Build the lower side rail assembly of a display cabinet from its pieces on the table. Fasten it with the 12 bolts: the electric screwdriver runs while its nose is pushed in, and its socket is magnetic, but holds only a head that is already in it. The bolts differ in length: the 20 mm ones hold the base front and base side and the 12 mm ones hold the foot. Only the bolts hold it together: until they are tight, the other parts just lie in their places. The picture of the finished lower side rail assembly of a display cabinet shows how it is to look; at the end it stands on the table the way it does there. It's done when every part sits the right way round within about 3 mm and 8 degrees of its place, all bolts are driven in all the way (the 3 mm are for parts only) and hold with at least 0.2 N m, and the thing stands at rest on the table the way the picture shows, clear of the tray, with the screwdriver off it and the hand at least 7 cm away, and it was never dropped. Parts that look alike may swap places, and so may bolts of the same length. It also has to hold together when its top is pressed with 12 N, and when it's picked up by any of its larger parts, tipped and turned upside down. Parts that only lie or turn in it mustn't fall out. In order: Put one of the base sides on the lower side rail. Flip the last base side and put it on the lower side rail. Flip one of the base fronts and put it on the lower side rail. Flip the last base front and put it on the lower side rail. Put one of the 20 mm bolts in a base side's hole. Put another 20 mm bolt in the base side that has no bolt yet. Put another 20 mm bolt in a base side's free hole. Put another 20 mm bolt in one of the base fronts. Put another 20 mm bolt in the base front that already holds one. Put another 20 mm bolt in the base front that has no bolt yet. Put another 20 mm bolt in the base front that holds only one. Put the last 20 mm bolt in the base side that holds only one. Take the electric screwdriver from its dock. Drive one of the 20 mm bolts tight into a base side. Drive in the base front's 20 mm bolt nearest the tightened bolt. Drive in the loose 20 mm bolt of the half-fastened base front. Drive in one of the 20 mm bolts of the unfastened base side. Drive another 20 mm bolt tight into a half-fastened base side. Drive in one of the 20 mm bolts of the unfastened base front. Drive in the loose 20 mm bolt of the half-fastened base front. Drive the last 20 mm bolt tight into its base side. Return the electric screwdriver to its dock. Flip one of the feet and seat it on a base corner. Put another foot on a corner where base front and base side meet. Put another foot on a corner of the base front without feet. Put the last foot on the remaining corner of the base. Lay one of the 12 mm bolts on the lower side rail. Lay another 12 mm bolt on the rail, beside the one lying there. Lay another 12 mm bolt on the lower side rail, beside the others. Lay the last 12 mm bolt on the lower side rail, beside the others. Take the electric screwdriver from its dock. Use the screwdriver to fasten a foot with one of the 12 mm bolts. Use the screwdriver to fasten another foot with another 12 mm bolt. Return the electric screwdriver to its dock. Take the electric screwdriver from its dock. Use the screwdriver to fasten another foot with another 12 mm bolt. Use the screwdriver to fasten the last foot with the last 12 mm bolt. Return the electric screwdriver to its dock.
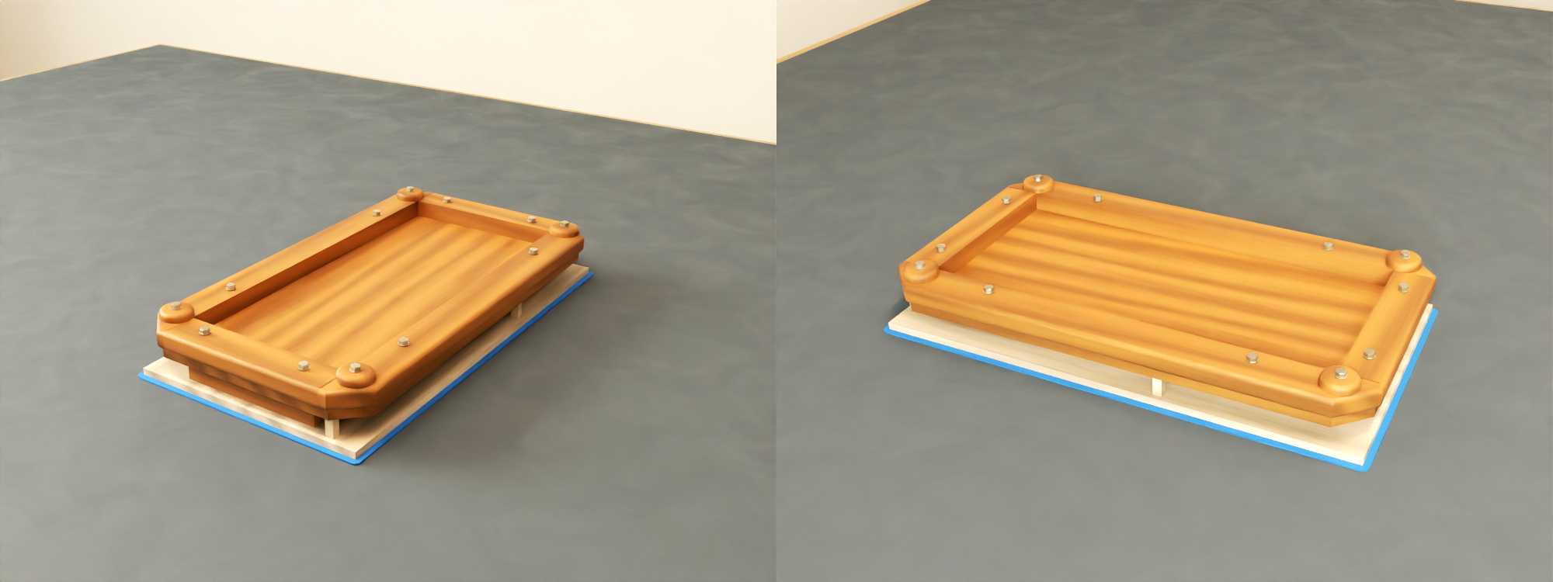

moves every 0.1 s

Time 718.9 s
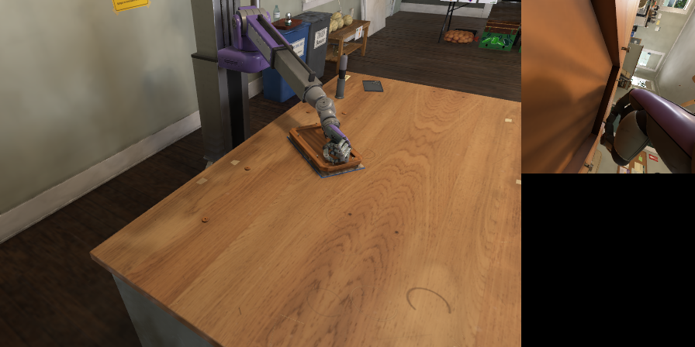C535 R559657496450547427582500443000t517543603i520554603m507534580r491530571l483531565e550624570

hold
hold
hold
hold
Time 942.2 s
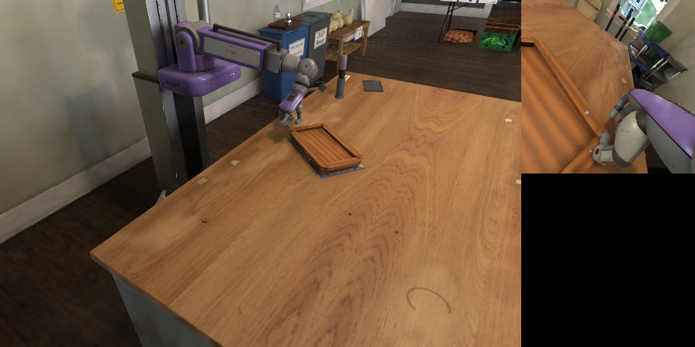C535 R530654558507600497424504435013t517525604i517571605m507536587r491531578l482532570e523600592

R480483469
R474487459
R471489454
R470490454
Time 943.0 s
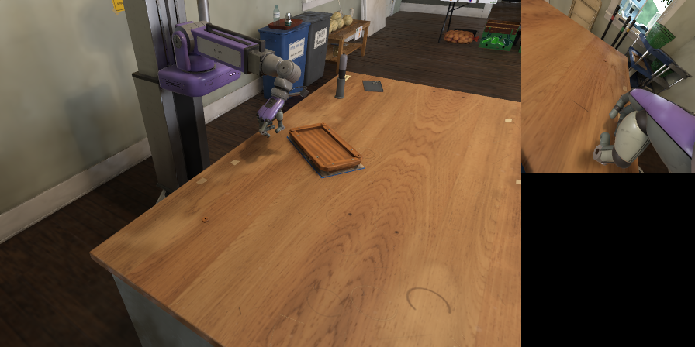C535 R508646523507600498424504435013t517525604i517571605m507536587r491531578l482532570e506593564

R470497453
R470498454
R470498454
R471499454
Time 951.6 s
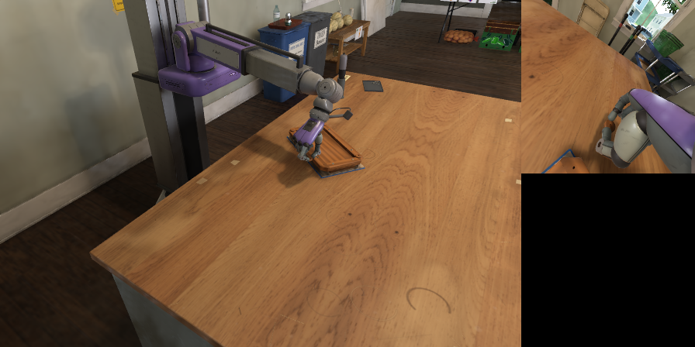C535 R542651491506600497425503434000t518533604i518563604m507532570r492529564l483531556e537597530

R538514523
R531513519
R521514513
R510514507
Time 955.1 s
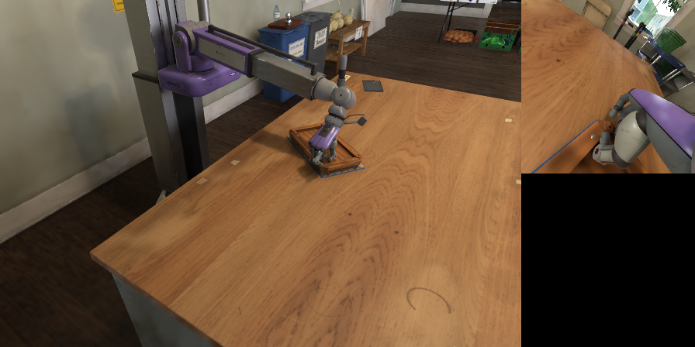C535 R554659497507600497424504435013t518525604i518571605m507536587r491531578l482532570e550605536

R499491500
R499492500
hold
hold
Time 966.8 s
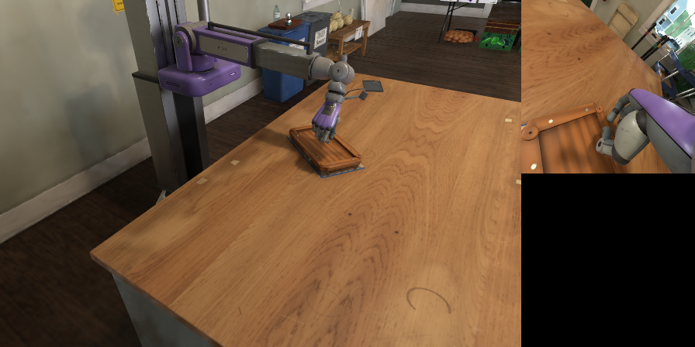C535 R558644513506599514447515416000t518534603i519560604m507536587r491531578l482532570e547590546

R511495539518466501500t501512493i503485491m500498496l502499496
R511498539517465501500t502516492i504484490m500498496r500499496
R512500539516464500500t499498502i498507504m499501503r500501502l500501502
R512500539515463499500m500501503l499500503
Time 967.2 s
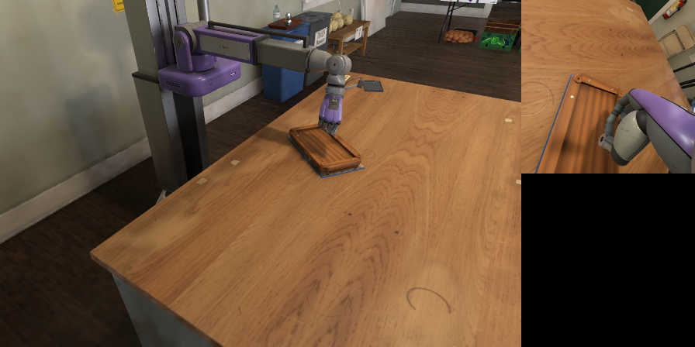C535 R563644530491593535493535406000t518540601i520554601m506535585r492531576l483532568e545587553

R512500539514463498500t499496503
R512500539513464498500m500501501l500501503
R513501539512464497500t500499502l500501502
R513502540511463496500
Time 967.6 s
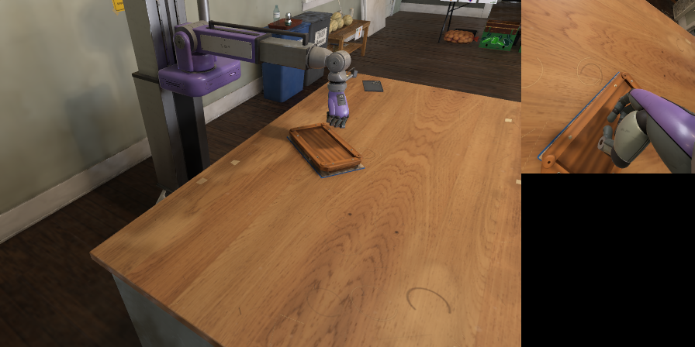C535 R567644546473587541540549422000t517537604i519559604m506536587r492532578l482532570e545586559

R511503539509464495500
R510503537507470495500
R508502532505480497500
R506501523503490499500
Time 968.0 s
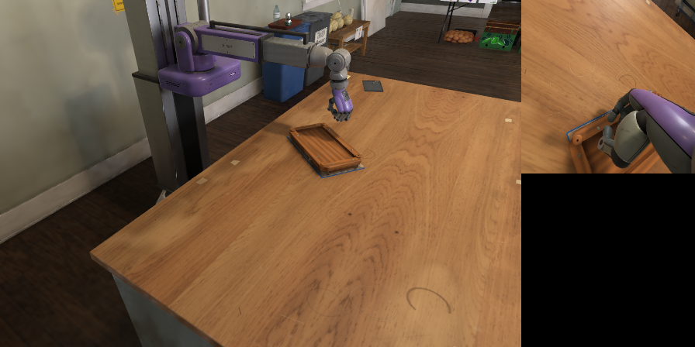C535 R571645561463585536567552446000t517536604i519560604m506536587r492532578l482532571e547587567

R503500512
hold
hold
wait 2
B500502500
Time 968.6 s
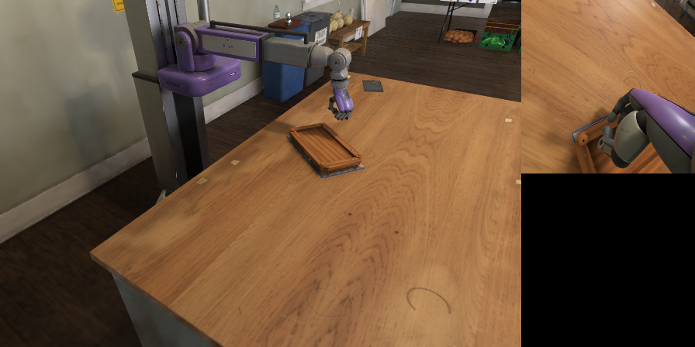C535 R572645562462585536567552448000t517536604i519560604m506536587r492532578l482532571e548587569

B501508500
B501517500
B502527500
B502537500
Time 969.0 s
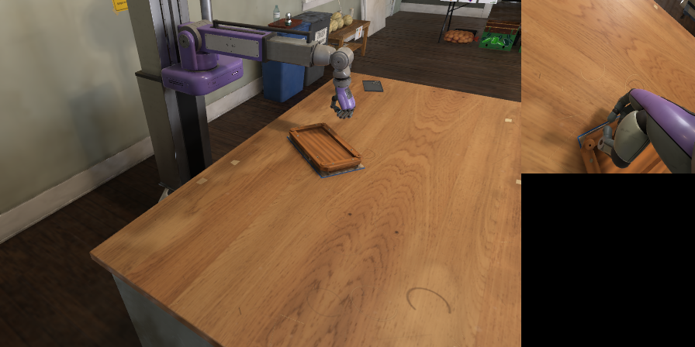C535 R575645567462585536567552448000t517536604i519560604m506536587r492532578l482532571e552587573

B503546499
B503553499
B504559500
B504565500
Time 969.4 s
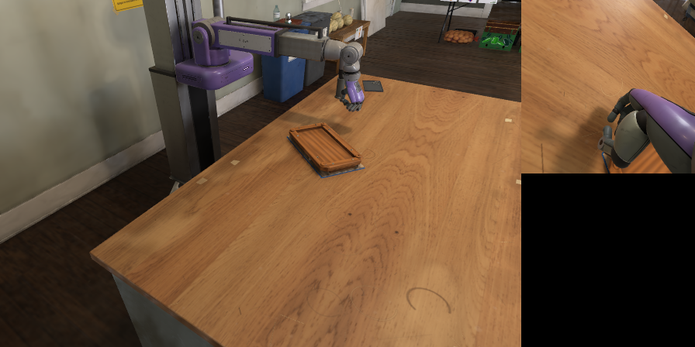C535 R589645584462585536567552448000t517536604i519560604m506536587r492532578l482532571e565587590

B505568499
B505571499
B504572500
B504572500
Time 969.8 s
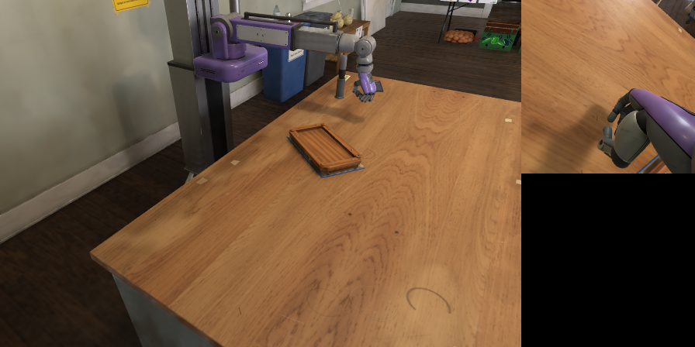C535 R607645606462585536567552447000t517536604i519560604m506536587r492532578l482532571e583587613

B504569499
B505565499
B504561500
B503555500
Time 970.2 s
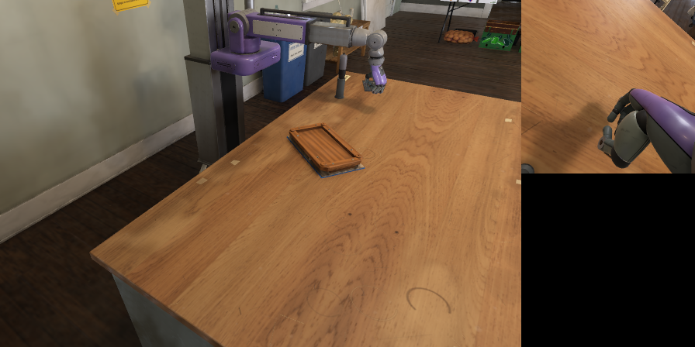C535 R624645628462585536567552447000t517536604i519560604m506536587r492532578l482532571e600587634

B503548499
B503540499
B502530500
B501521500
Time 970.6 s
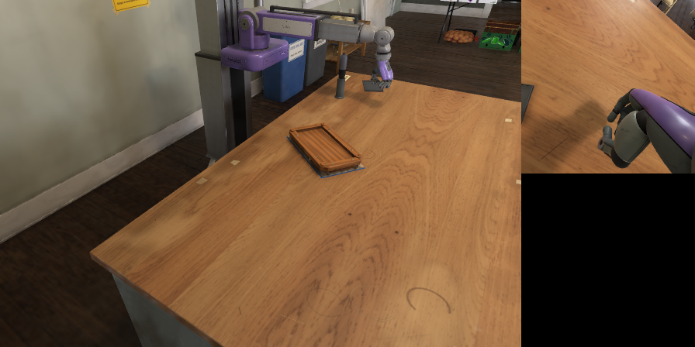C535 R635645641462585536567552447000t517536604i519560604m506536587r492532578l482532571e610587647

B501510500
hold
hold
hold
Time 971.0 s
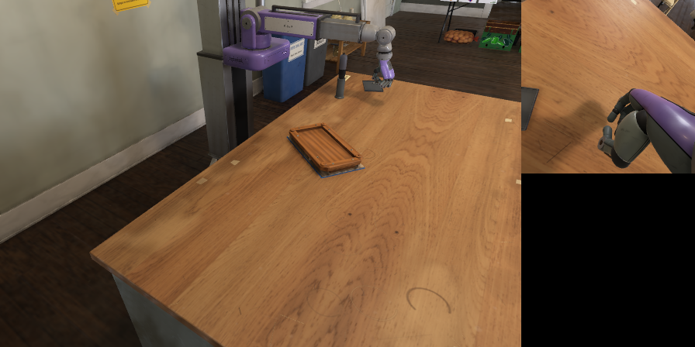C535 R636645643462585536567552447000t517536604i519560604m506536587r492532578l482532571e612587649

hold
hold
hold
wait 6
R500499503500499500500
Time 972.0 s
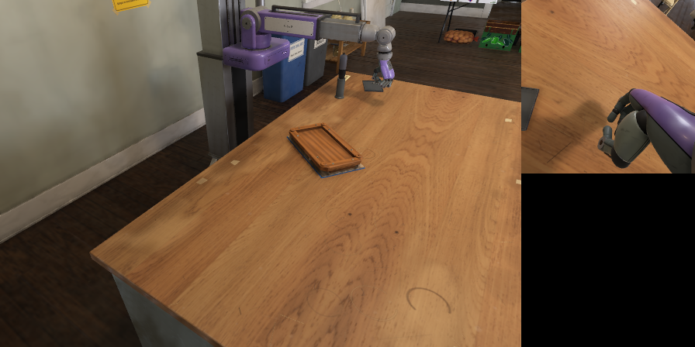C535 R636645643462585536567552447000t517536604i519560604m506536587r492532578l482532571e612587649

R503499513501496500500
R506499525502490499500
R508497535503478496500
R509495540505469493500
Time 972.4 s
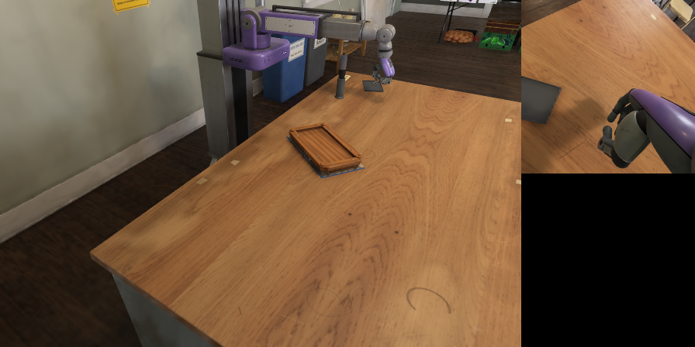C535 R639645654458586530578551465000t517536604i519560604m506536587r492532578l482532571e614587655

R510494542506464491500
R510496541506463489500
R509497541506462488500
R509498541506462487500
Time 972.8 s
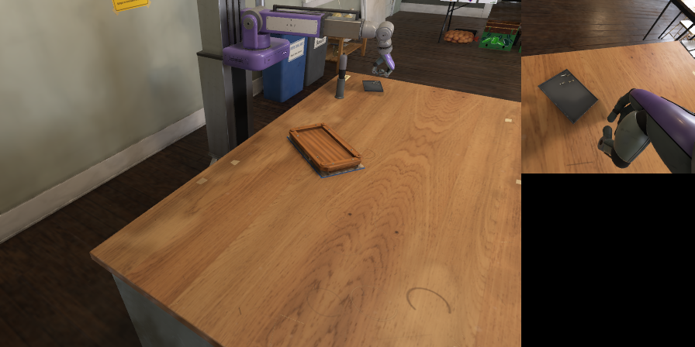C535 R643643670459590514591539514000t517536604i519560604m506536587r492532578l482532571e615587664

R508498541505463487500
R507499542505464485500
R506499542505464484500
R506502542505465483500
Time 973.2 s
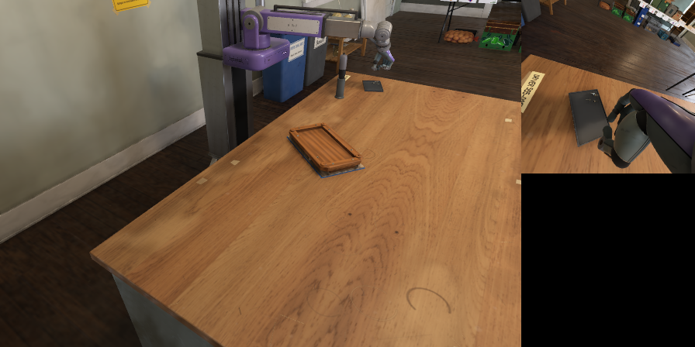C535 R646643685472596503581522555000t517536604i519560604m506536587r492532578l482532571e616589674

R507511542505466483500
R507523539506469485500
R507533535506474490500
R506538530506481495500
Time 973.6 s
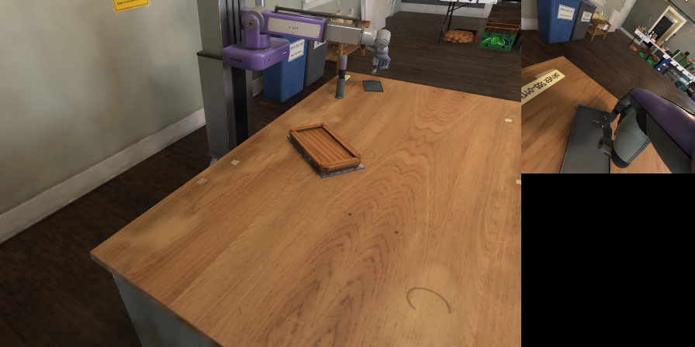C535 R651654702492600501549503587000t517536604i519560604m506536587r492532578l482532571e620598682

R505536524504488499500
R504531517503494501500
R502524509502498502500
R500518503501499501500
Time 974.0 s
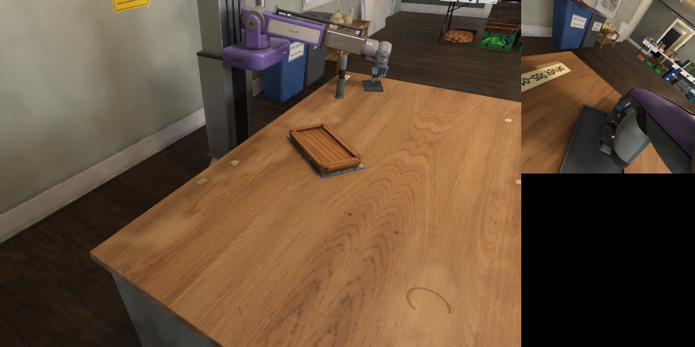C535 R652666709490599504541500591000t517536604i519560604m506536587r492532578l482532571e625611686

R499509501
R499503500
hold
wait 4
R500501499500501500500
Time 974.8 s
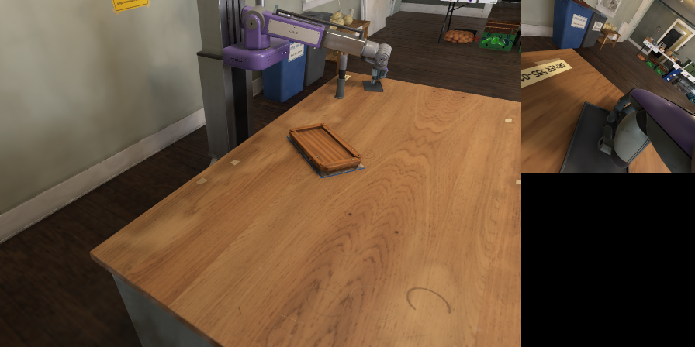C535 R652668709490599504541500591000t517536604i519560604m506536587r492532578l482532571e625613686

R500503499
R500505499500501499500
R500505499
R499504499
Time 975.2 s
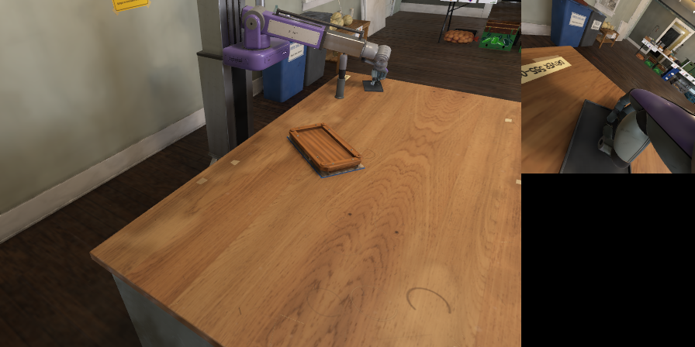C535 R653670708491600504542500591000t518537603i519559604m506536587r492532578l482532571e625615685

hold
R499503500t500499501
R499502500i500501501
hold
R499501500t500500502i500500501
Rt500500501
Rt500503499i500497499m500499498r500499498l501500498
R499502500t501506498i501495498m500498496r500499496l502499496
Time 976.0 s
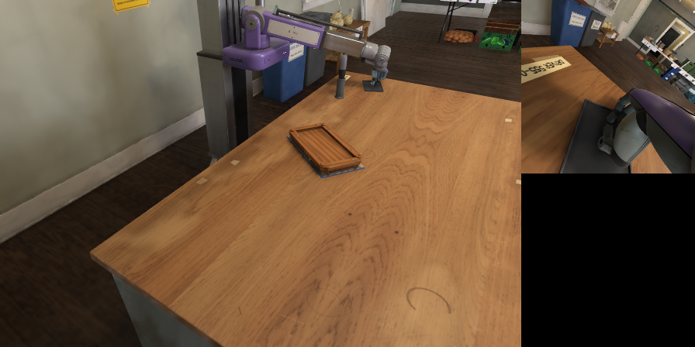C535 R653670709491600504542500591000t518538603i519558603m506536586r492531577l482532569e625615685

Ri501495498m500498496
Rt500504499m500498496r500499496l502499496
Rt500503500i500497499m500498496r500499496l501499496
Rm500499496r500499496l501499496
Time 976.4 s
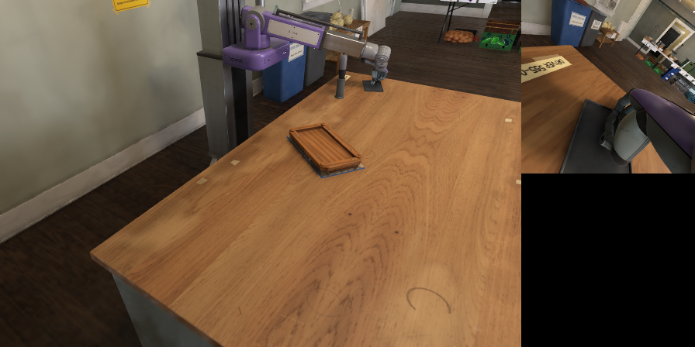C535 R653670709491600504542500591000t518542602i520554602m506533580r492530573l483530564e625615686

R499501500t500503499m500499496r500499496l501499496
Rt500502500m500499496r500499496l501500497
Rt500503499m500499496r500499496
Rt500504499i500497499m500499496r500499496l500501499
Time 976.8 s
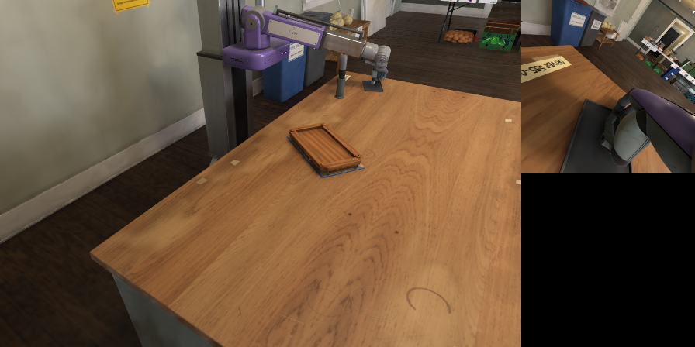C535 R653670709491600504542500591000t518543602i520554602m507532576r492529569l484530560e625615686

Rm500500496r500499496l500501499
Rr500500496l500501498
Rm500500497
Rm500500497r499500497l500500499
Rr499500497
Rt500504498
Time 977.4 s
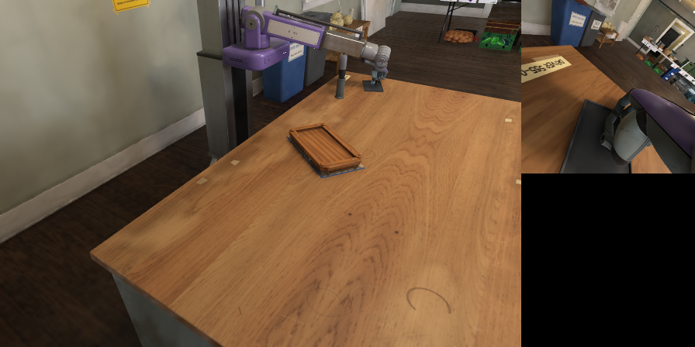C535 R653670709491600504542500591000t518543602i520554602m507532570r492529565l483531557e625615686

R499498498500501501500
R497488495500502501500l501500500
R495475489500505500500t501504498
R490464480500510499500
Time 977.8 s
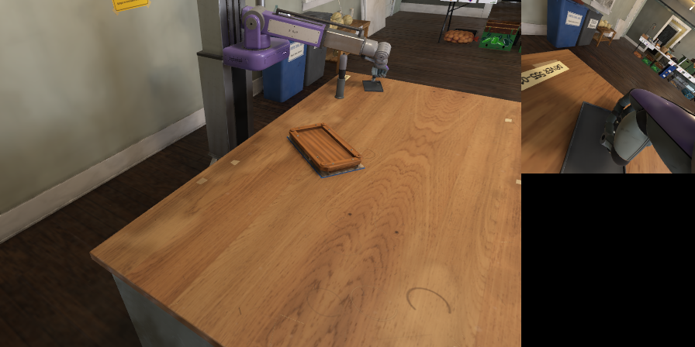C535 R652666707491599504545500589000t518543602i520554602m507532570r492529564l483531556e624611684

R486459472500514500500
R485458469500515500500
R485458468500516500500
R484459466500516500500
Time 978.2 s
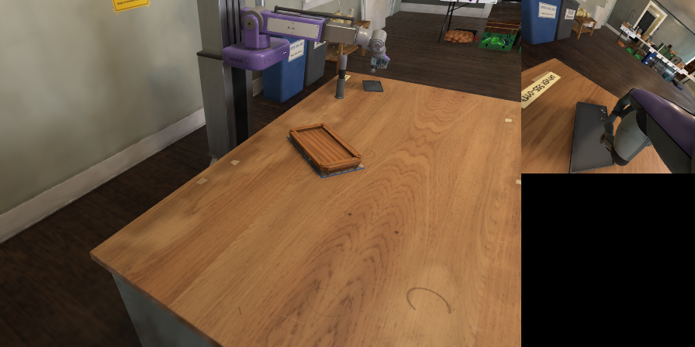C535 R646647693492599507565500576000t518543602i520554602m507532570r492529564l483531556e613597676

R484460465500517500500
R483462464500517500500
R482464462500518501500
R481467460500519501500
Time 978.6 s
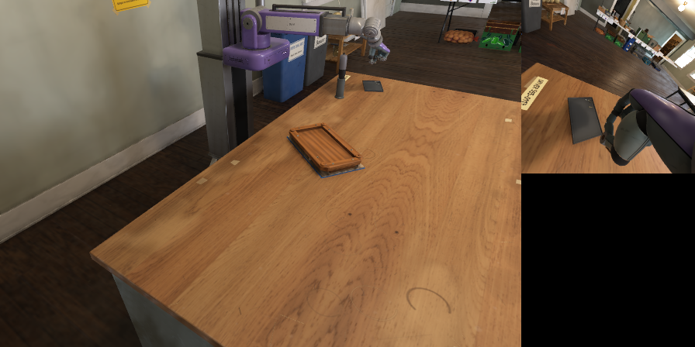C535 R639631678494599509582500557000t518543602i520554602m507532570r492529564l483531556e601584667

R480470459499521500500
R479473456499522500500
R479476454500522500500
R479481452500523500500t501504497
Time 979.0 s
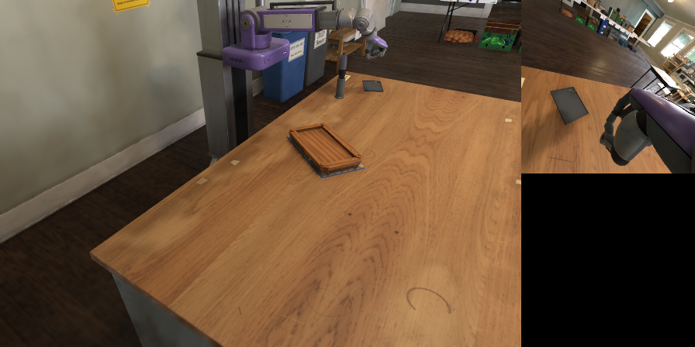C535 R633622663497599510594500533000t518543602i520554602m507532570r492529564l483531556e588575658

R478485451499524501500
R477490451499524501500
R477494450499524500500
R477498449499525500500
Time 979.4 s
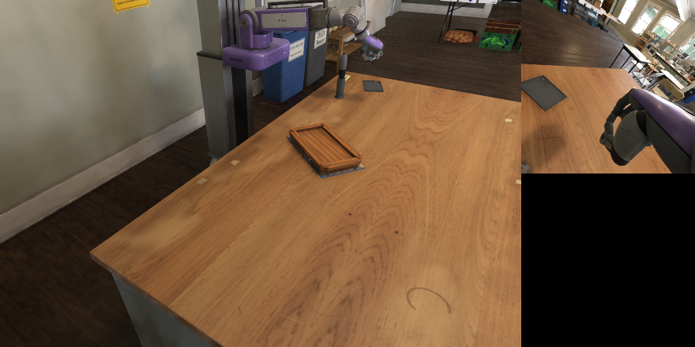C535 R623617640501599511600500496000t518543602i520554602m507532570r492529564l483531556e577571649

R477499450499525500500
R477500450499525500500
R476500450499525501500
R476501450499525501500
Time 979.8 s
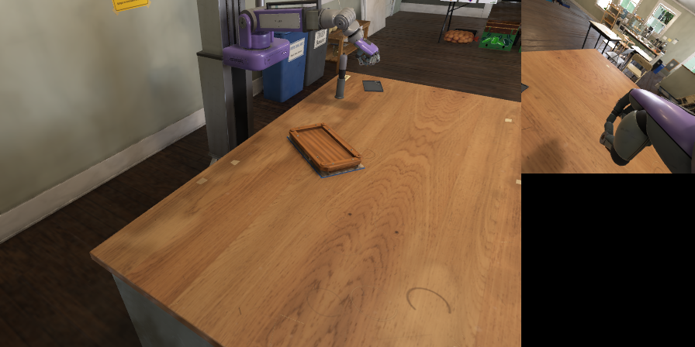C535 R613617619504599511592500461000t518543602i520554602m507532570r492529564l483531556e568571641

R477501450499524500500
R478501450499524500500
R478501450499525501500
R477501450499525501500t500505497i500498499
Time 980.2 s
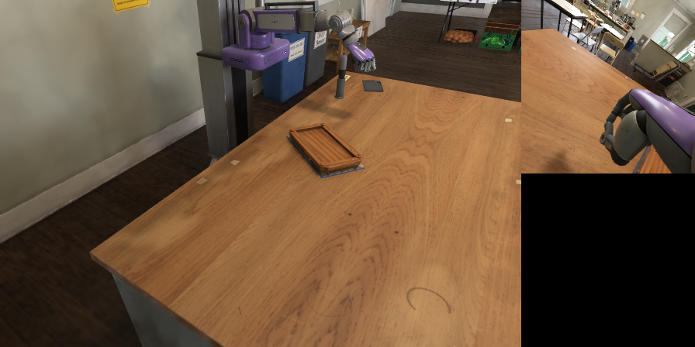C535 R604617599507599509573501432000t518543602i520554602m507532570r492529564l483531556e563571632

R477501450499525500500i500497499
R477502451499525500500
R478504452499525501500i501497498
R478508452499524501500
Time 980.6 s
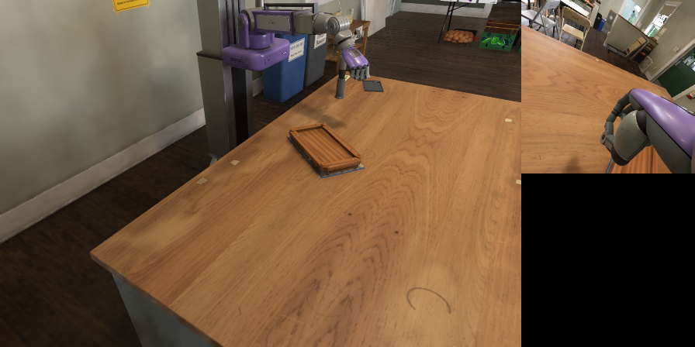C535 R595618579510599506546501411000t518543603i520554603m507532570r492529564l483531556e560571621

R478512451499524501500
R478516451499524501500
R479520453499523501500
R479524455499523501500
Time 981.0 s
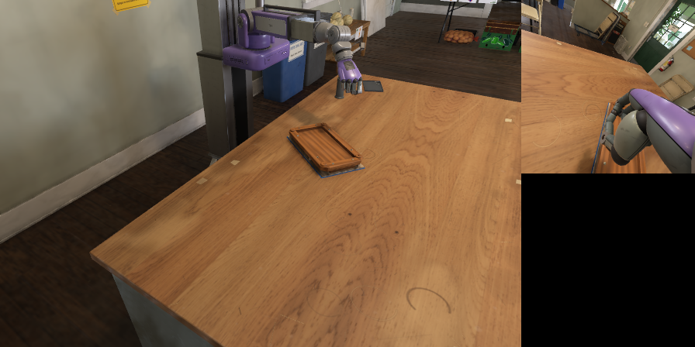C535 R587625559511599503515501401000t518543602i520554603m507532570r492529564l483531556e560576608

R480527457499522501500
R482530459499521501500
R483532460499520501500
R484535462499519500500
